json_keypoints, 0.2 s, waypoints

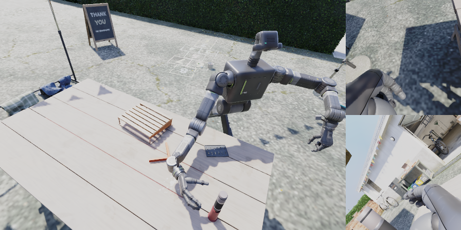R 597 -540 165, 66 75 6, 74 -66 13, 96, tips 15 -12 123, 21 106 124, 4 106 125, -13 107 122, -28 104 102. L 472 252 125, -26 -16 -95, -94 26 21, 22, tips 15 -21 124, 15 -73 125, 6 -43 74, -10 -40 66, -21 -39 60. Base. Camera 921 -814 948, -72 24 -65, 27 96 5
{"right": {"points": [518.1, -630.4, 157.5, 554.2, -502.1, 157.6, 640.1, -578.7, 172.3], "thumb": [14.9, -12.5, 122.8], "index": [21.1, 106.0, 123.9], "middle": [3.7, 106.0, 125.1], "ring": [-12.8, 106.6, 121.5], "little": [-27.8, 104.0, 102.4]}, "left": {"points": [503.1, 270.7, 239.3, 452.2, 257.3, 129.4, 492.1, 246.3, 120.4], "thumb": [14.7, -20.9, 124.1], "index": [14.7, -73.1, 125.1], "middle": [6.3, -43.4, 73.8], "ring": [-10.1, -39.9, 65.9], "little": [-21.4, -39.3, 59.6]}, "base": [0.0, 0.0, 0.000]}

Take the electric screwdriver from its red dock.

{"right": {"points": [519.1, -629.7, 158.0, 555.2, -501.4, 158.1, 641.0, -578.0, 172.8], "thumb": [15.0, -12.6, 122.8], "index": [21.1, 106.1, 123.8], "middle": [3.7, 106.2, 125.1], "ring": [-13.0, 106.6, 121.3], "little": [-27.7, 104.1, 102.5]}, "left": {"points": [503.2, 270.6, 239.3, 452.1, 257.2, 129.5, 492.1, 246.2, 120.4], "thumb": [14.9, -20.3, 124.0], "index": [14.6, -72.5, 125.0], "middle": [6.3, -43.4, 73.5], "ring": [-10.1, -39.9, 66.0], "little": [-21.3, -39.3, 59.7]}, "base": [-0.1, 0.0, 0.000]}
